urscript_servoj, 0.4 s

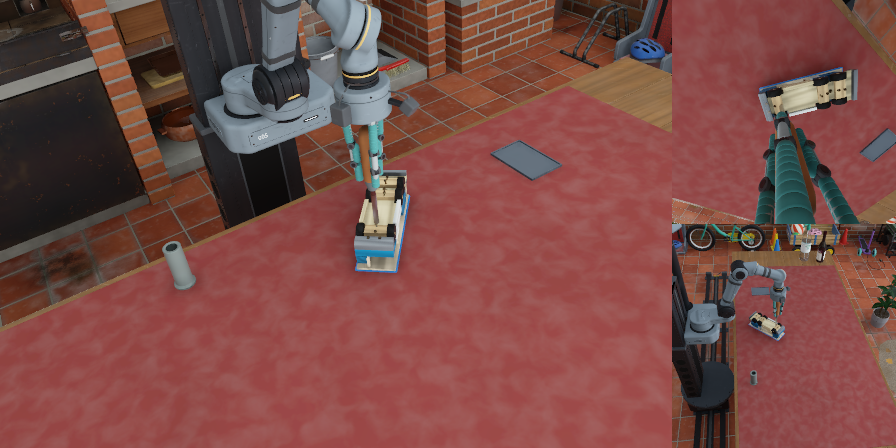R joints -10 4 13 101 -23 79 85, 538 63 211, 0 -1 -100, -98 18 -1, 32. Torso joints 676. Base. Camera 1429 -386 906, -72 29 -63, 46 88 -13
servoj([-0.1781, 0.0630, 0.2189, 1.7580, -0.3965, 1.3736, 1.4774])
rq_move(192)
set_torso([0.676])
set_base([0.000, 0.000, 0.0000])

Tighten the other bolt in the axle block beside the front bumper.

servoj([-0.1791, 0.0657, 0.2244, 1.7699, -0.3883, 1.3515, 1.4833])
rq_move(255)
